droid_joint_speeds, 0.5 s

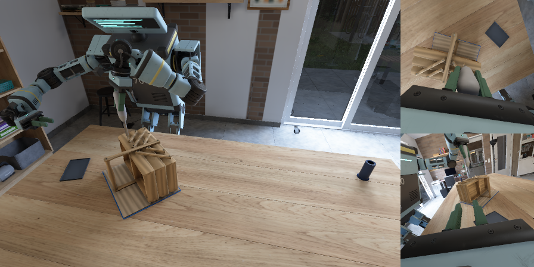R joints 77 63 -68 71 -11 83 73, 498 -327 960, 1 100 -3, 100 -1 0, 26. L joints 104 21 -50 95 75 -114 25, 532 94 1103, 18 -16 -97, -65 -76 1, 33. Torso joints 427. Base. Camera 1211 565 1468, -82 -18 -54, -21 98 0

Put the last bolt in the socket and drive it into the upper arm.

[0.00, 0.00, 0.00, 0.00, 0.00, 0.00, 0.00, 0.76, -0.02, 0.03, 0.00, 0.05, 0.00, 0.01, 0.01, 1.00, 0.000, 0.000, 0.000, 0.000]
